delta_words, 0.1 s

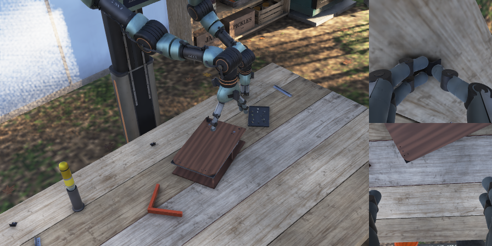R 83 944 1180, 0 100 0, 77 0 63, 126, tips 0 -75 146, 12 74 147, -12 74 147. L 205 1233 1751, 3 96 28, 11 -29 95, 4, tips 0 10 145, 12 -11 147, -12 -11 147. Base. Camera 2012, -5 63 78, 100 8 0

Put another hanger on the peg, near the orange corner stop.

R right 0 L right 0 close 4t500494497i500505498m500505498 B500500500
